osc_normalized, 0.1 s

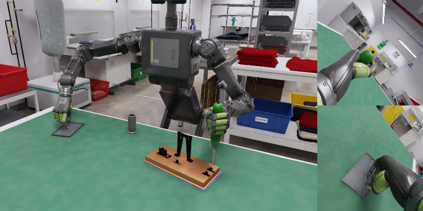R 465 -352 23, -1 -1 -100, 90 44 -1, 3, tips 18 33 107, 18 60 108, 6 44 74, -9 40 66, -21 39 60. L 569 364 244, 85 -52 6, -51 -85 -13, 0, tips 36 -63 103, 20 -36 70, 6 -35 70, -9 -31 65, -21 -30 63. Base. Camera 1270 567 562, -83 -42 -36, -46 89 1

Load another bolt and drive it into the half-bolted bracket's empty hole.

[0.000, 0.000, 0.000, -0.001, 0.001, -0.108, 0.94, 0.000, 0.000, 0.000, 0.000, 0.000, 0.000, 0.000, 0.000, 0.000, 0.000, 0.000, 0.000, 0.000, 0.000, 0.000, 0.000, 0.000, 0.000, 0.000, 0.000, 0.000, 1.00, 0.000, 0.000, 0.000, 0.000, 0.000, 0.000, 0.000, 0.000, 0.000, 0.000, 0.000, 0.000, 0.000, 0.000, 0.000, 0.000, 0.000, 0.000]
